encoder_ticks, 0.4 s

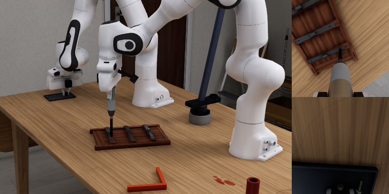R joints -39 25 -6 145 14 10 -148, 359 -689 15, 0 0 -100, -100 1 0, 2. L joints 2 10 38 126 -9 47 1, 481 12 222, -1 1 -100, 71 70 0, 32. Camera 1359 1529 774, -54 -78 -31, -83 56 2
1606,2335,1977,3696,2208,2165,365,2,2069,2163,2485,3477,1945,2588,2056,32

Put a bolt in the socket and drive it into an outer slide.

1607,2335,1977,3696,2208,2164,365,0,2070,2165,2484,3478,1944,2586,2057,0
